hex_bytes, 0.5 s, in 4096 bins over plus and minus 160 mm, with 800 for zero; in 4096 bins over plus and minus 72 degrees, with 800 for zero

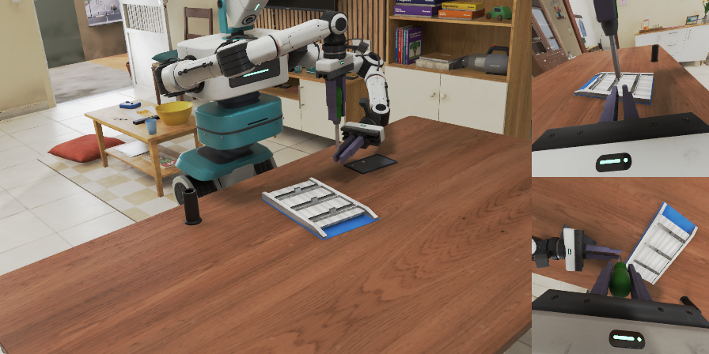R 170 495 1616, 1 100 0, -62 0 -79, 35. L 177 634 1625, -60 23 -77, -79 0 62, 11. Base. Camera 722, -3 39 92, 100 7 0

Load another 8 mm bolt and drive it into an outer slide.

8F0A7488A800800800FFF85571690A8047AD804EEB800800800
